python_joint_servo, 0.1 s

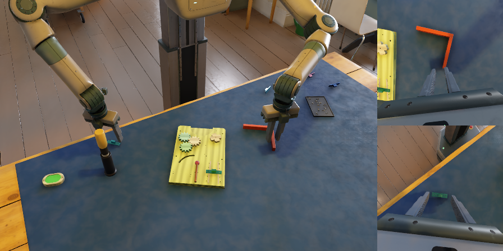R joints 44 88 -97 109 -99 45 -113, 261 -537 806, -15 15 -98, 72 70 0, 71. L joints 63 15 -88 80 65 -81 51, 609 30 837, -1 0 -100, 25 97 0, 28. Torso joints 843. Base. Camera 1210 -671 1736, -64 34 -69, 47 88 0
right.servo_j([0.761, 1.537, -1.690, 1.908, -1.728, 0.790, -1.975])
right.gripper.move(0.071)
left.servo_j([1.095, 0.266, -1.532, 1.390, 1.136, -1.409, 0.895])
left.gripper.move(0.028)
torso.move(0.843)
base.move(0.000, 0.000, 0.000)

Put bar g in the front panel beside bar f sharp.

right.servo_j([0.752, 1.525, -1.695, 1.895, -1.741, 0.776, -1.966])
base.move(0.000, 0.000, 0.001)
